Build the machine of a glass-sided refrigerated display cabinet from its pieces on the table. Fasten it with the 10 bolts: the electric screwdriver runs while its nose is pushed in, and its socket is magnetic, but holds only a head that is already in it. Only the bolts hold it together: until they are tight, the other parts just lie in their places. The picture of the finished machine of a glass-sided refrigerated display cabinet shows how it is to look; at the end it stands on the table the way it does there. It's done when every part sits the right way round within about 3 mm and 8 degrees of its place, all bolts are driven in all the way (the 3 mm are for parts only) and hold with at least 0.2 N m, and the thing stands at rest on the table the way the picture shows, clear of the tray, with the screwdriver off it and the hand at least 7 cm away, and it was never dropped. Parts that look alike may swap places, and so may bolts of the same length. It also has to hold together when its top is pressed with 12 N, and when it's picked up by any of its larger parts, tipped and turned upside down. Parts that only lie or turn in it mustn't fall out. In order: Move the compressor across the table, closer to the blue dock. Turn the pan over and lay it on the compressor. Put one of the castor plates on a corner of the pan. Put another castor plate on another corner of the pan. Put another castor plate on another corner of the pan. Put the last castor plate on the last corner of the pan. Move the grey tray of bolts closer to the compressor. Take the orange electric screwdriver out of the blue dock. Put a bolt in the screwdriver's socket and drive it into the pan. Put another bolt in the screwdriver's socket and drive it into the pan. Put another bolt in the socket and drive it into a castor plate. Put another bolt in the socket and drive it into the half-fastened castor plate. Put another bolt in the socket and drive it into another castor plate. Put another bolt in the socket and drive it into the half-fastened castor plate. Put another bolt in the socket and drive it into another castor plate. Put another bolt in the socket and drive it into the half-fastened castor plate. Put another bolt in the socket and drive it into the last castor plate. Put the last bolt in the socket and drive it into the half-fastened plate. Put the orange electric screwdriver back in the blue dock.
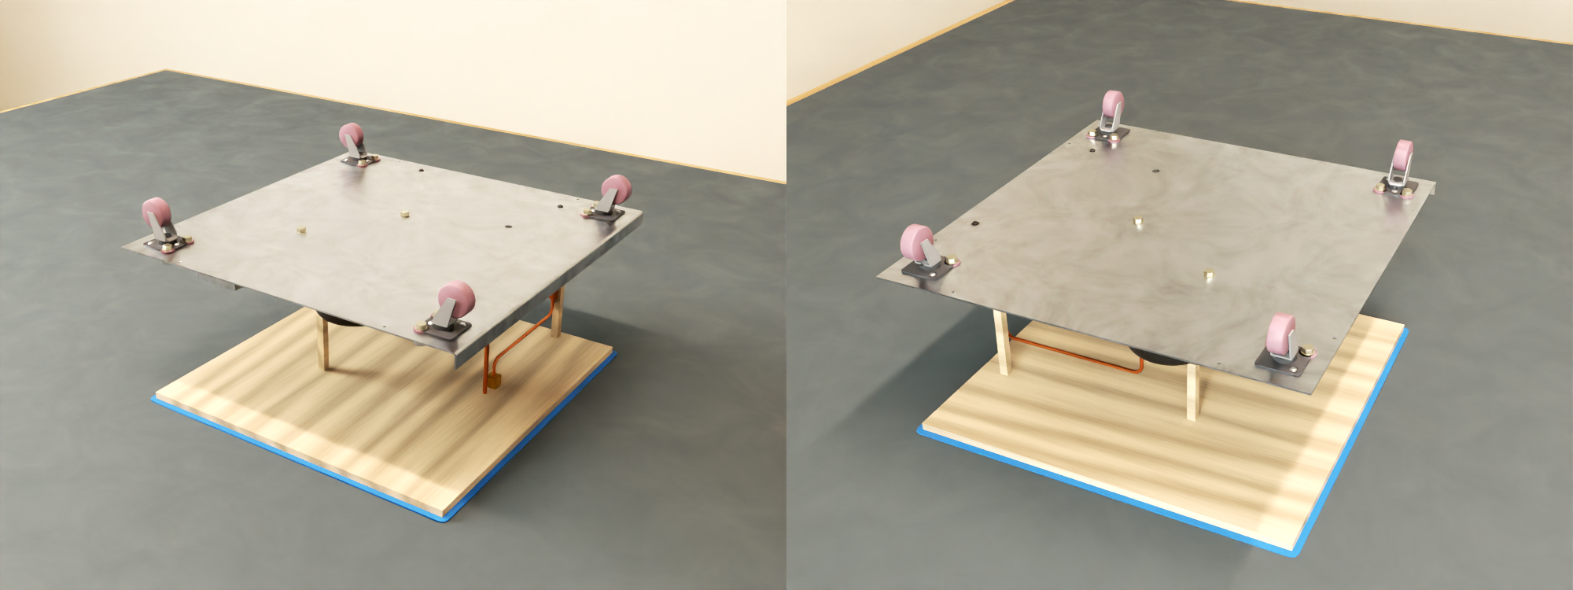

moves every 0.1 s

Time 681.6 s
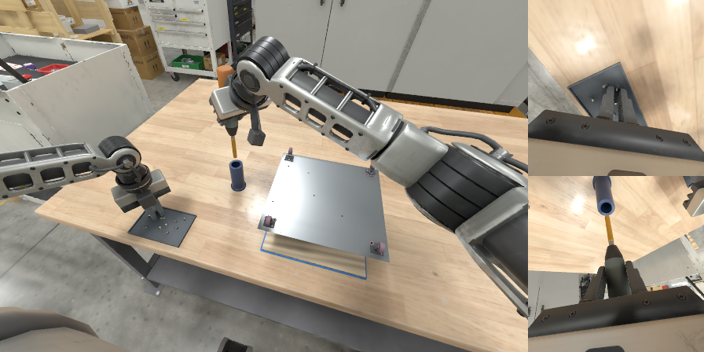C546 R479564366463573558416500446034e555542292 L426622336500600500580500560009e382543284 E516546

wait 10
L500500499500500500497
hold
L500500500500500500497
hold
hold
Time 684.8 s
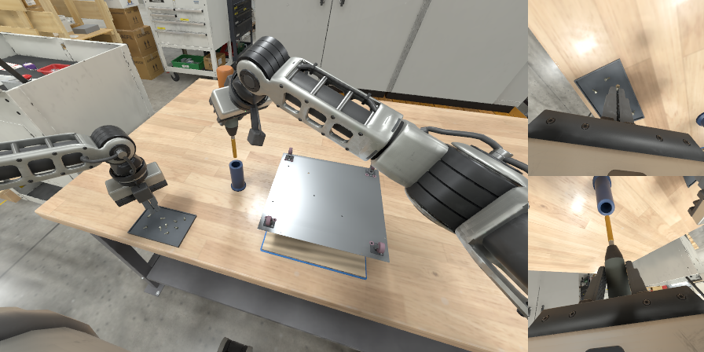C546 R479564366463573558416500446034e555542292 L426615336500600500580500560002e381540283 E516546

hold
hold
hold
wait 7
R500497499 L500499500500501500490
R500492499 L502499501501502499500
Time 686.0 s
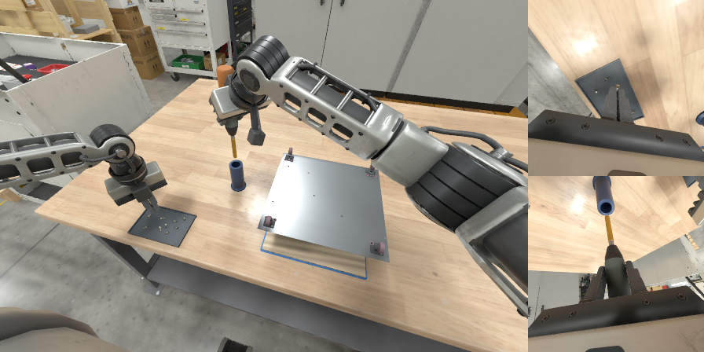C546 R479564366463573558416500446034e555542292 L426615336500600500581500559001e381540283 E516546

R501486496500501500500 L504498501503504498500
R502480488500503500500 L506497501505506497500
R504477480500506500500 L509495502506509496500
R507477470500509500500 L512494502507511495500
R508479466499510500500 L513494502509512494500
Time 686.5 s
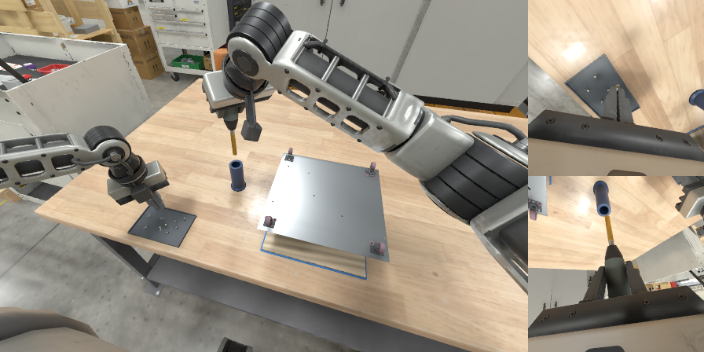C546 R480554357468573560411500454034e558539293 L430613337507599509588490547001e380537281 E516546

R505486475499507500500 L513494502510513494500
R502493488500504500500 L514494503510514493500
R501497494 L515494503509514493500
R501497495500501499500 L515493502509514494500
R501496494500502500500 L515493502510514494500
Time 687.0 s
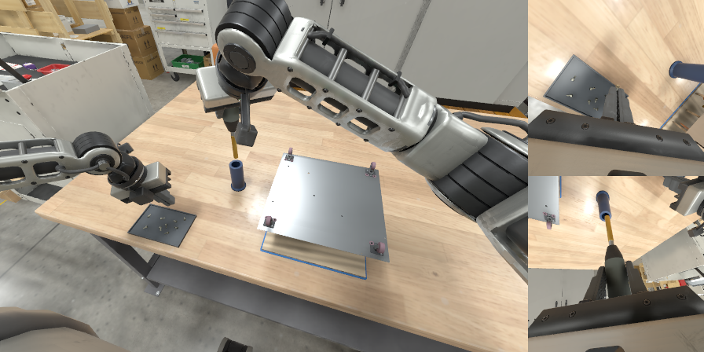C546 R482550349474574562408500461034e559538293 L439609339525594524594471516001e377533278 E516546

R500496494500502500500 L515493502510514493500
R501497494 L515493501509514493500
R501496494500501500500 L515493501509513494500
R502496494500502500500 L515492502510513494500
R501496494500502500500 L515492501510514493500
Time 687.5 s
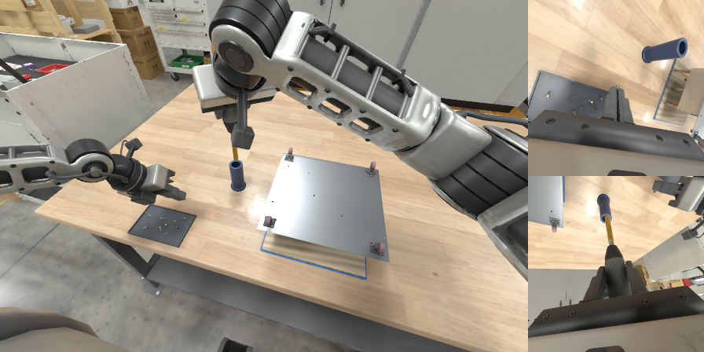C546 R483548346476574563407500464034e559537293 L447605340543584532590460485001e376530275 E516546

R501496494 L515493500509514493500
R501496495500501500500 L515493501509514493500
R502496495500502500500 L514493501510514493500
R501496495 L514492501510514494500
R500497496500501500500 L514492500510514494500
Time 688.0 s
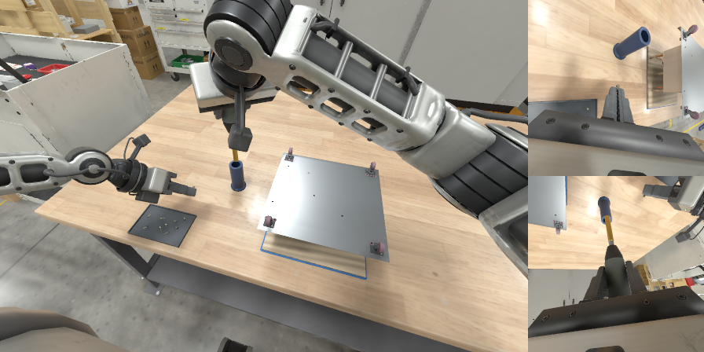C546 R483547343477574563406500466034e559537293 L455601340562572532577455455001e376530275 E516546

R501498496500501500500 L515492500510514494500
R500498496500501500500 L515493500510514494500
R501498497500501500500 L515493500510514493500
R500498497500501500500 L515492499510514493500
R501498496 L514491500510514494500
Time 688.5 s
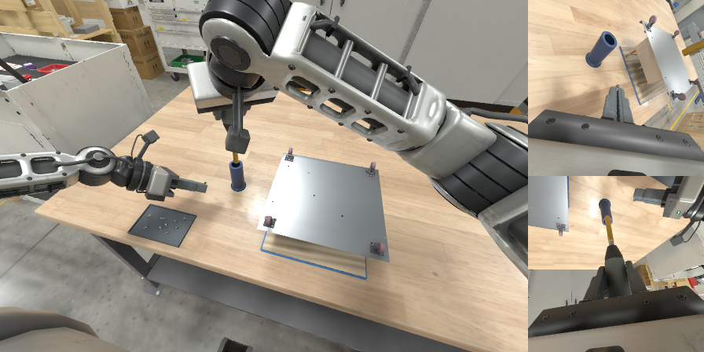C546 R483546342478574564405500468034e559536293 L463597340577558526556457429001e377534277 E516546

R501498496500501500500 L514492499510514494500
R501498496 L515492499510514493500
R500498496500501500500 L515492499510514493500
R500498496 L514491498510514494500
R501498497501501500500 L513491498510514494500
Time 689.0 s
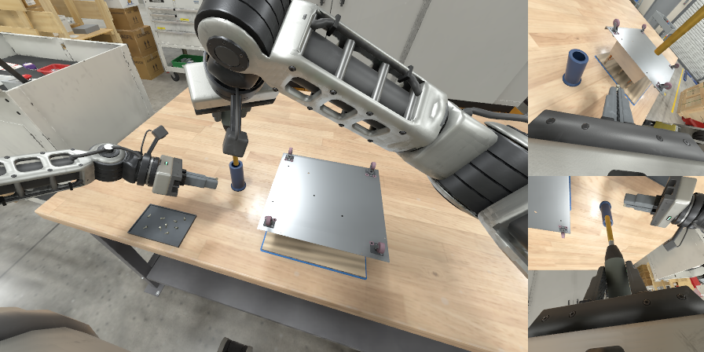C546 R484546340480574564405500470034e559536293 L471592339589544513530467410001e380541279 E516546

R501498497 L513492498510514494500
R501499497500501500500 L514493498509514494500
L514493499509514494500
R500500499 L513493498510514493500
R500501499 L512492498510514493500e512513512
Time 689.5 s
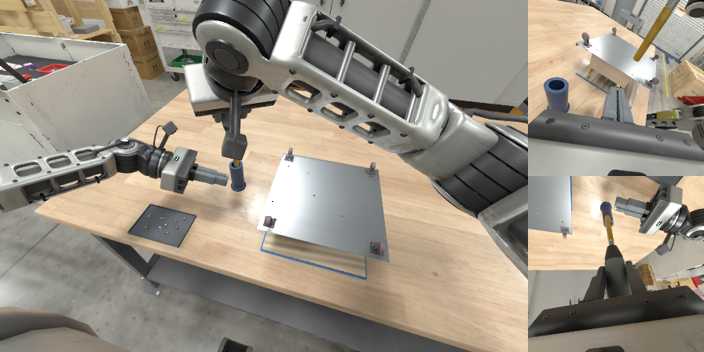C546 R484546339480574564404500471034e559536293 L478588338595532495501483401001e385551284 E516546

R500501499 L512493498509513494500
L512493498509513495500
R500501499 L510495498508511495500
Re502498500 L508496499506509496500
R500501499 L506497499504506497500
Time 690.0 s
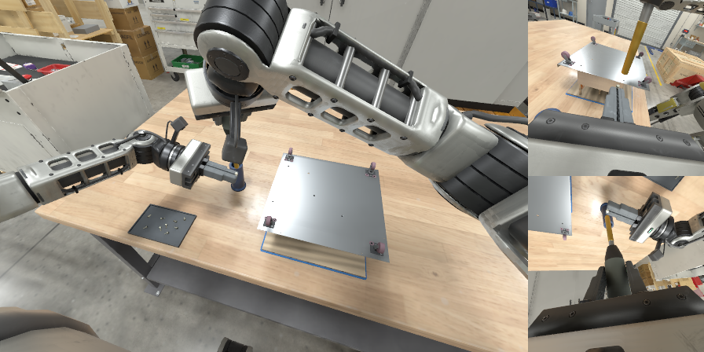C546 R484547338480574564404500471034e559537293 L484585337595525479479498402001e392557290 E516546

R501500499 L504498499503504498500
R501501499
R500501499500501500500
R500501499
hold
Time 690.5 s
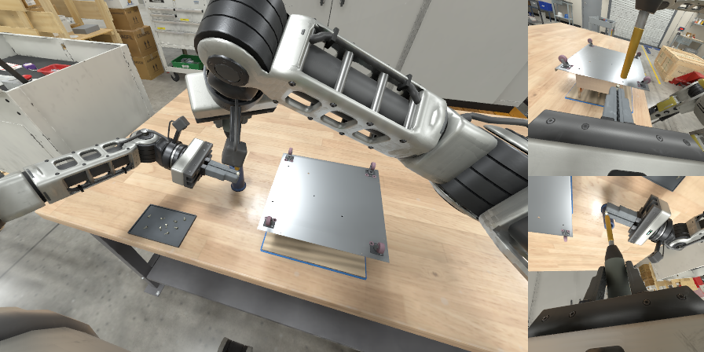C546 R484548338481574564404500472034e559537293 L485585337594524477477500403001e393558291 E516546

R500500499
hold
hold
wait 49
R500501501
R500503501
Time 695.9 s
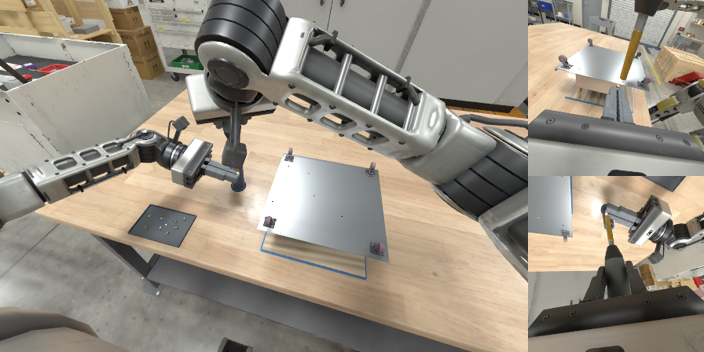C546 R484549338481574564404500472034e559537293 L484585337594524477477500403001e393558291 E516546

R500504501
R500504501
R501504501
R501504501 L500499500
R500504501
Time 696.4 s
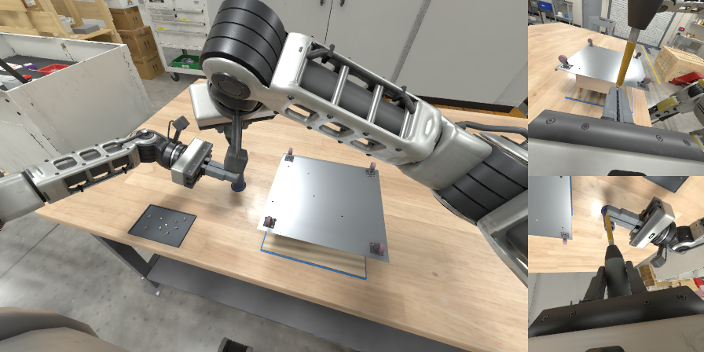C546 R484552339481574564404500472034e560539293 L485585337594524477477500403001e393558291 E516546

R500503500
R500502500
R500503500
R500499500
hold
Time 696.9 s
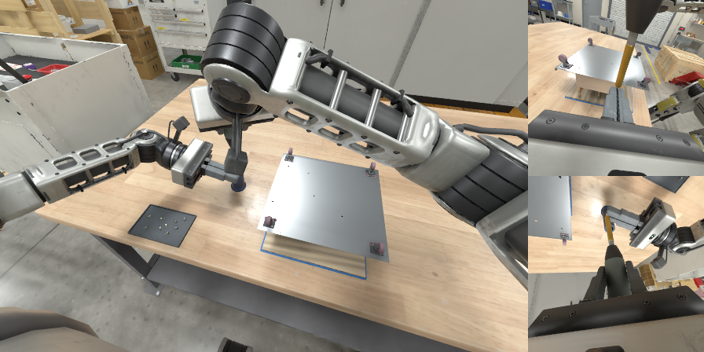C546 R484552339481574564404500472034e560540292 L485585337594525477477500403001e393558291 E516546

hold
R500499499
hold
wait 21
R500500500500499500500
R500500499500495500500
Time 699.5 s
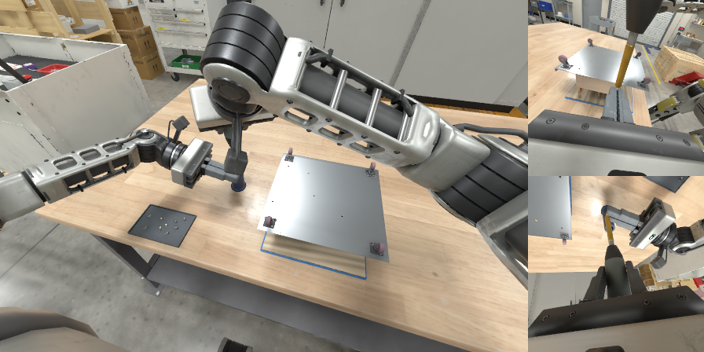C546 R484552339480574564404500471034e560540292 L484585337594525477477500403001e393558291 E516546

R500500499500491500500
R500500499500487500500
R499500500500484500500
R499500500500483500500
R500499499500483500500
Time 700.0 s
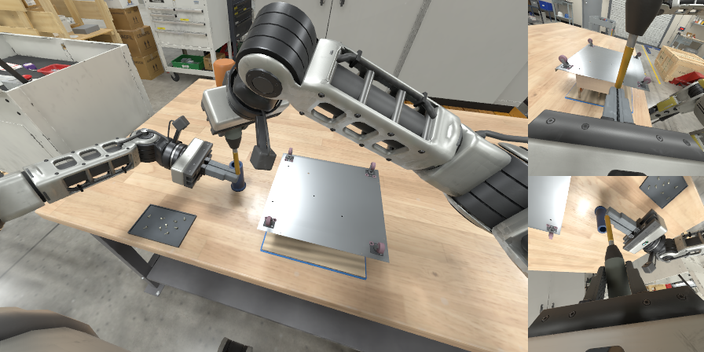C546 R484553339467574558413500451034e566542291 L485585337594525478477500403001e393558291 E516546

R500499499500482500500
R500499499500482500500
R500499500500482500500
R500499500500482500500
R500499500501483500500
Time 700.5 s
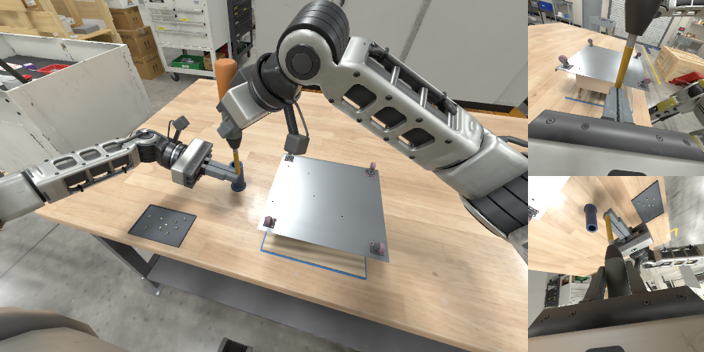C546 R483553339447574541437499422034e572544290 L485585337594524478477500403001e393558291 E516546

R500499499501483500500
R500499499501482500500
R500499500501482500500
R500499500501482499500
R500499500501483499500
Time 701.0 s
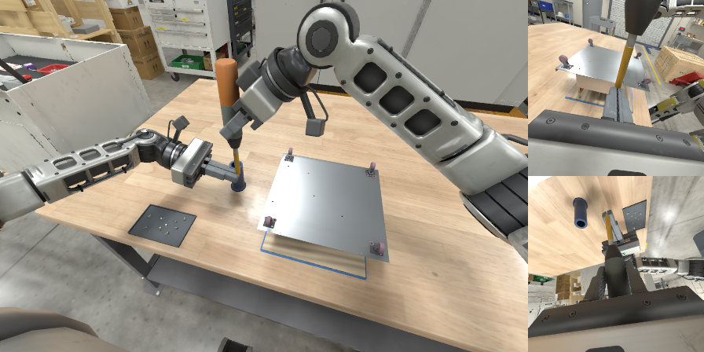C546 R483553338436574521467499406034e571544290 L485585337594524478477500403001e393558291 E516546

R501499500501483500500
R501499499501484500500
R501499500502488499500
R500499500502492499500
R501499500501496499500
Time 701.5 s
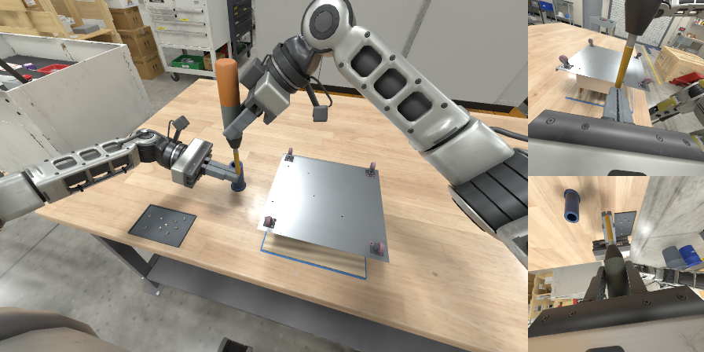C546 R483553338432573505491499400034e568543291 L485585337594524478477500403001e393558291 E516546

R501500501
hold
hold
hold
hold
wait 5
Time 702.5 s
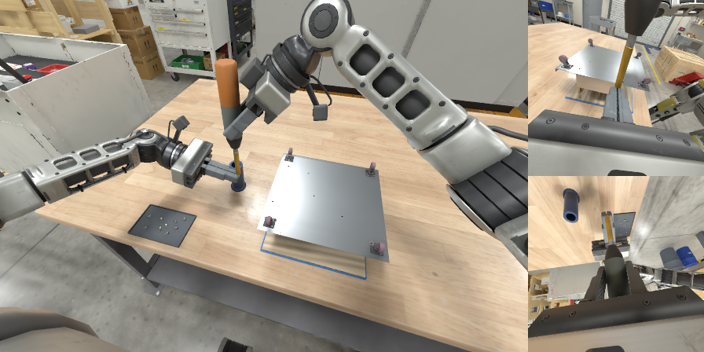C546 R483553338432574503494499400034e567543291 L485585337594525478477500403001e393558291 E516546

hold
hold
hold
hold
hold
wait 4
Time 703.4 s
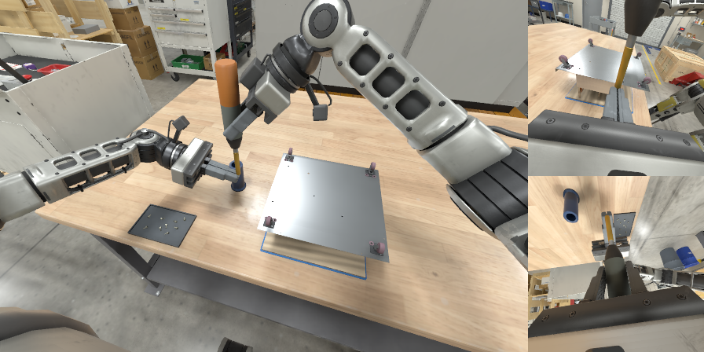C546 R483553338432574503494499400034e567543291 L485585337594524478477500403001e393558291 E516546

hold
hold
hold
hold
hold
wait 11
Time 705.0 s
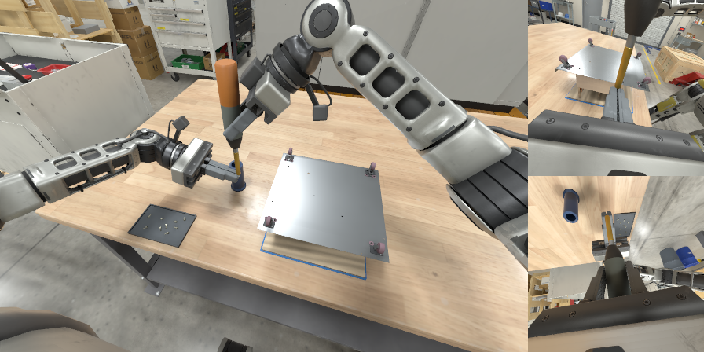C546 R483553338432574503494498400034e567543291 L485585337594524478477500403001e393558291 E516546

hold
hold
hold
hold
hold
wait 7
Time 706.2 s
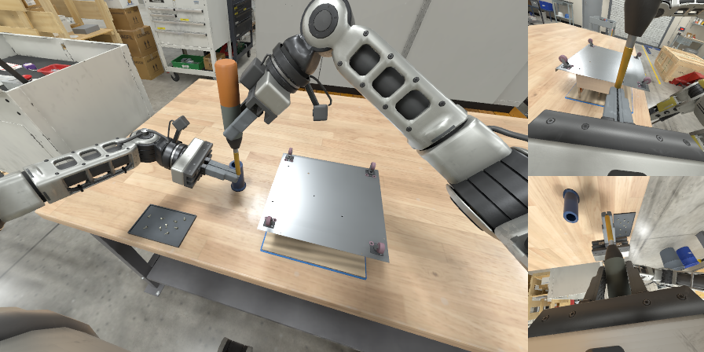C546 R483553338432574503494498400034e567543291 L485585337594524478477500403001e393558291 E516546

hold
hold
hold
hold
hold
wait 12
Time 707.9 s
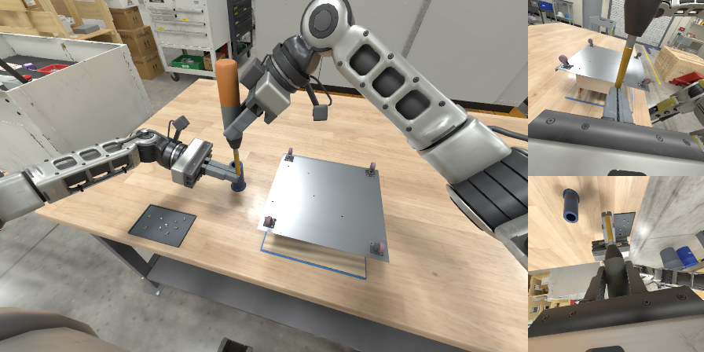C546 R483553338432574503494498400034e567543291 L485585337594524478477500403001e393558291 E516546

hold
hold
hold
hold
hold
hold
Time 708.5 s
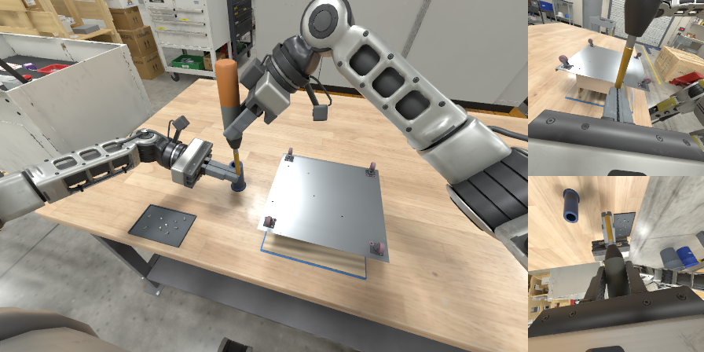C546 R483553338432574503494499400034e567543291 L485585337594524478477500403001e393558291 E516546

hold
hold
hold
hold
hold
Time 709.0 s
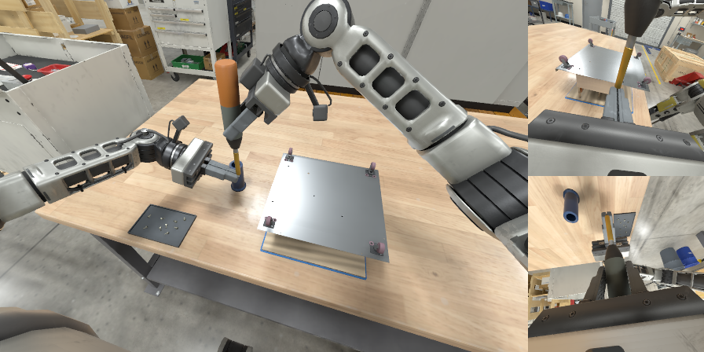C546 R483553338432574503494499400034e567543291 L485585337594524478477500403001e393558291 E516546

hold
hold
hold
hold
hold
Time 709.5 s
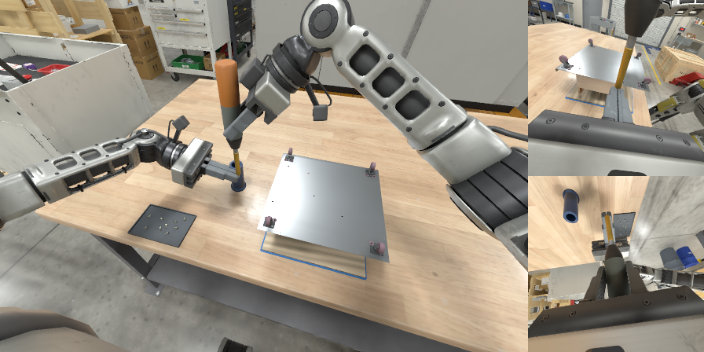C546 R483553338432574503494498400034e567543291 L485585337594524478477500403000e393558291 E516546

hold
hold
hold
hold
hold
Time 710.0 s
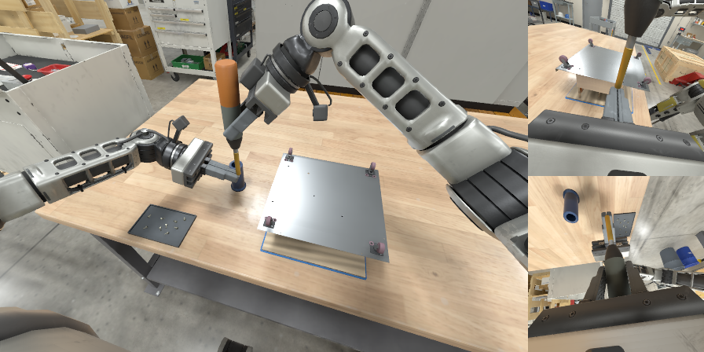C546 R483553338432574503494498400034e567543291 L485585337594524478477500403001e393558291 E516546

hold
hold
hold
hold
hold
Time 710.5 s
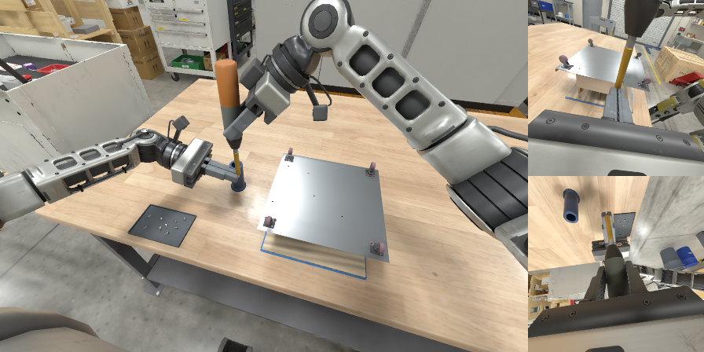C546 R483553338432574503494499400034e567543291 L485585337594524478477500403001e393558291 E516546

L500500499500500500514
L500501499500500500508
hold
hold
L500499500500501500505
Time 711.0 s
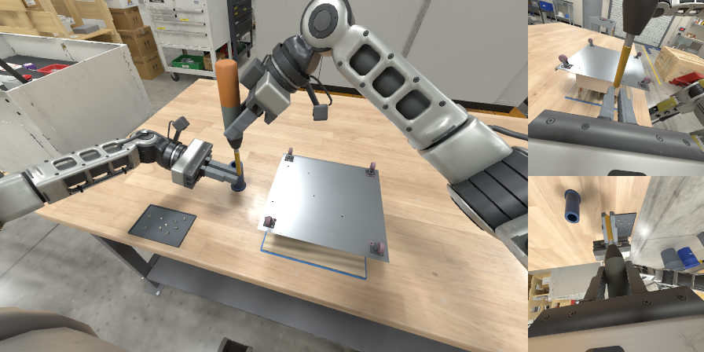C546 R483553338433574504493499400034e568543291 L485585337594524478477500403008e393558291 E516546

hold
hold
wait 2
R501495499 L496500500
R502489499 L490499502
R509487498500501501500 L483500503502501501500
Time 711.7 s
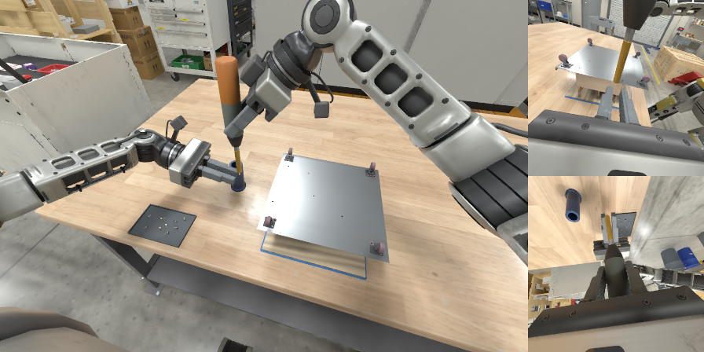C546 R484551338433574504493500400034e568541291 L482585338594524477476500403013e392557291 E516546

R519491497500502500500 L478501503505504503500
R531497496500503500500e527502492 L478504501507508505500
R540503494500504500500 L481507499510511506500
R545507492500505500500 L483509497511512506500
R545507491500505500500 L484509497511512506500
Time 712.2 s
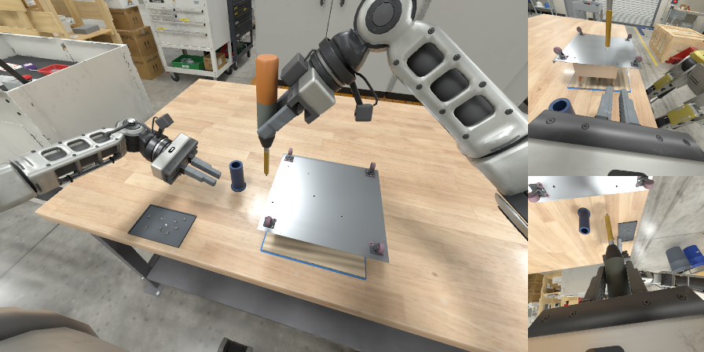C546 R499551336433574509487500401034e583545285 L472587338588535469464510407013e392555292 E516546

R544507491500505500500 L483510497512513507500
R544507492499505500500 L482510497512513507500
R539507494499504500500 L482510498512512507500
R532507495500503500500 L482510498511512507500
R523509496500502500500 L482509498511513507500
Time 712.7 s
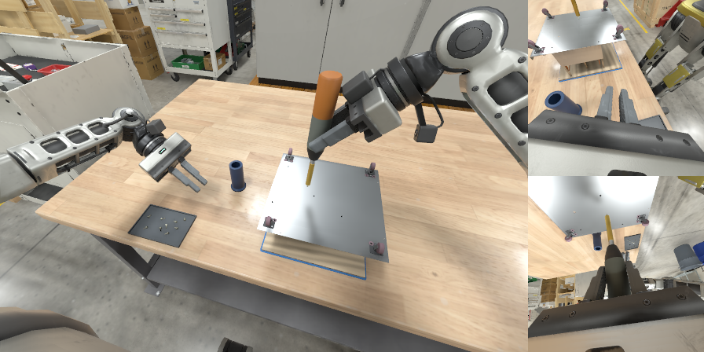C546 R521555332434574514478500402034e598550274 L463593337574553460441523422013e392552294 E516546

R514511497 L482509498512513507500
R507512498500501500500 L482509499512512507500
R503512500 L482510499511512507500
R501508500 L482509499512513507500
R500503500 L482509499512513507500
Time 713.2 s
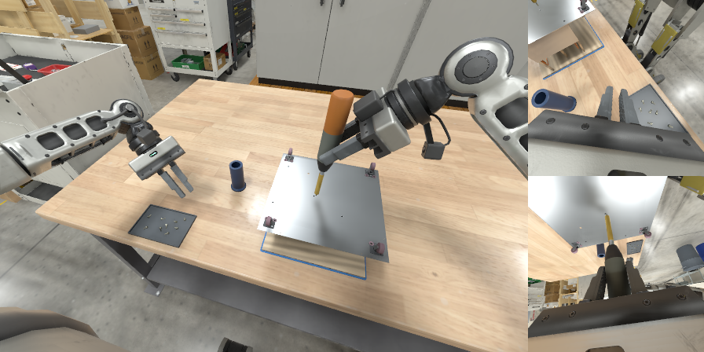C546 R527562331435574516476500403034e601553270 L452598336554573458420529448013e391550294 E516546

L482509500511512507500
L481509500511512507500
L481508500512512507500
L481508500512513507500
L481508501512513507500
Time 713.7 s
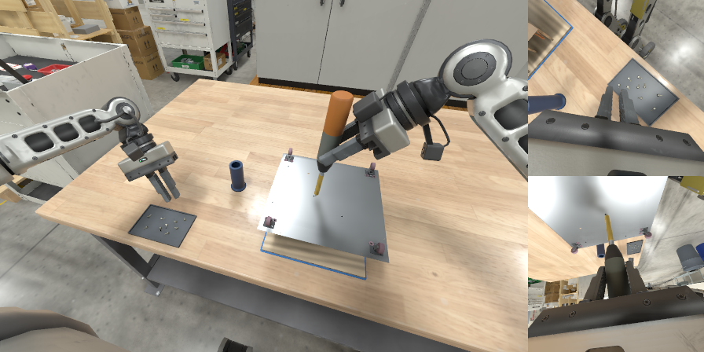C546 R527562331435574516476500403034e601553270 L442603336536586464408527472013e388547292 E516546

L482508501511512506500
L482509501511512507500
L482509501512512507500
L482508501512512507500
L482507501511513507500
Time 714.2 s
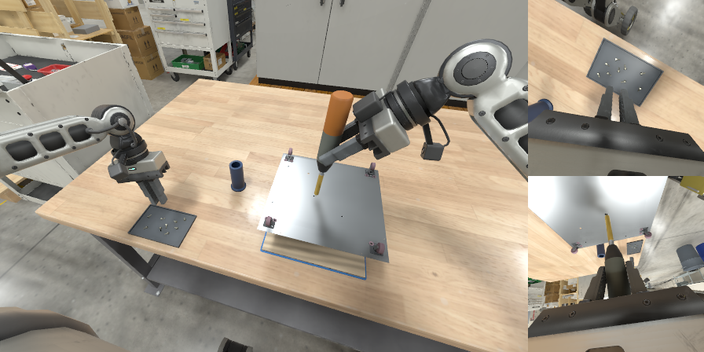C546 R527562331435574516476500403034e601553270 L431608337515597480401516502013e384543288 E516546

L482507501511512506500
L483507501511511506500
L486507501510510506500
L489508501508509505500
L492511501505506503500
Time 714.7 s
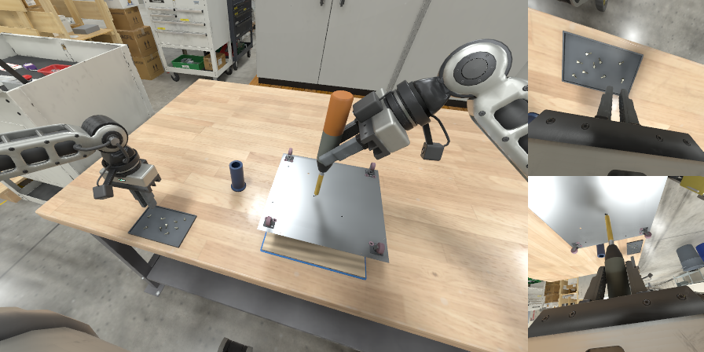C546 R527562331435574516476500403034e601553270 L423612337502600497403502525013e381539283 E516546

L494514500503503502497
L497514500502501501500
L499513500501501500500
L500509500
hold
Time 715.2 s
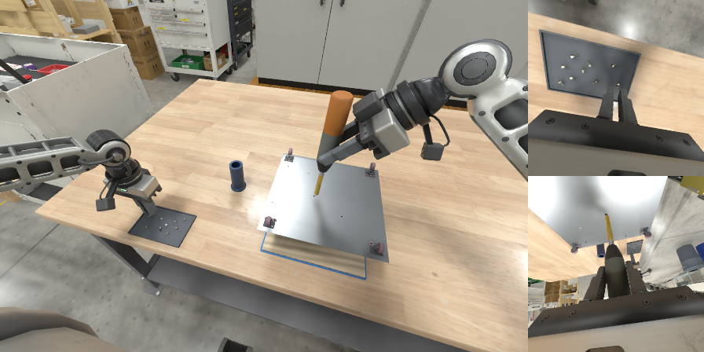C546 R527562331435574516476500403034e601553270 L421619338500600500404500528009e381540283 E516546

hold
hold
hold
hold
hold
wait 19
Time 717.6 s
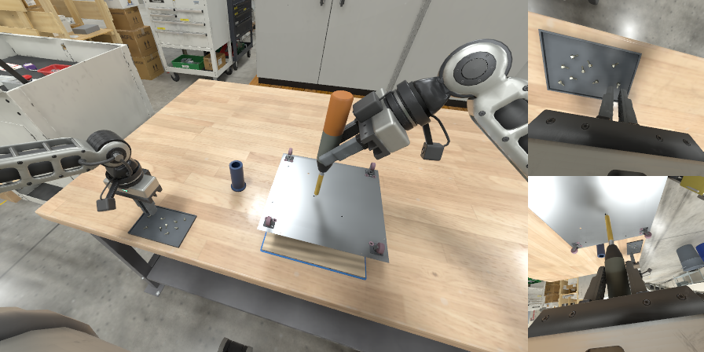C546 R527562331435574516476500403034e601553270 L421619338500600500404500528009e381540283 E516546

hold
hold
hold
hold
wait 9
R500499501
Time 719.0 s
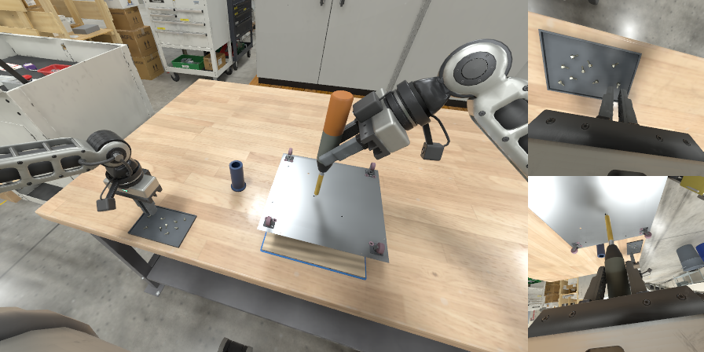C546 R527562331435574516476500403034e601553270 L421619338500600500404500528009e381540283 E516546

R500500503500500501500
R499501503
R499502501
R500502500
R501502500
